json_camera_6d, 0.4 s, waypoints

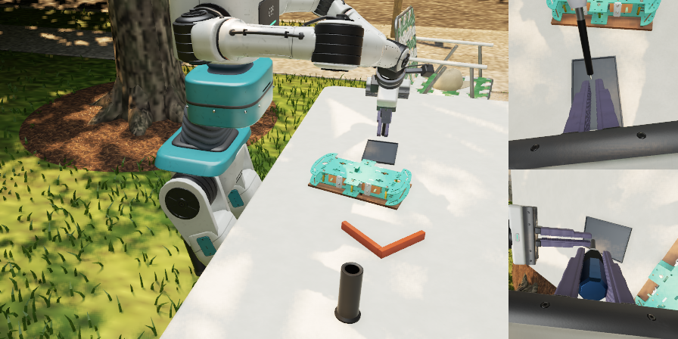R 364 -154 1337, 19 41 89, -22 90 -37, 28. L 389 -113 1471, -15 97 -17, -97 -11 24, 9. Base. Camera 658, -1 -88 -47
{"right": {"position": [0.364, -0.154, 1.337], "rotation": [0.956, 0.127, -0.266, -0.222, 0.903, -0.368], "gripper": 0.028}, "left": {"position": [0.389, -0.113, 1.471], "rotation": [-0.211, -0.202, -0.956, -0.966, -0.108, 0.236], "gripper": 0.009}, "base": [0.000, 0.000, 0.000]}

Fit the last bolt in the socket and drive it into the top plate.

{"right": {"position": [0.369, -0.165, 1.266], "rotation": [0.826, 0.346, -0.445, -0.548, 0.677, -0.491], "gripper": 0.018}, "left": {"position": [0.365, -0.111, 1.397], "rotation": [-0.182, -0.238, -0.954, -0.974, -0.089, 0.208], "gripper": 0.009}, "base": [0.000, 0.000, 0.000]}
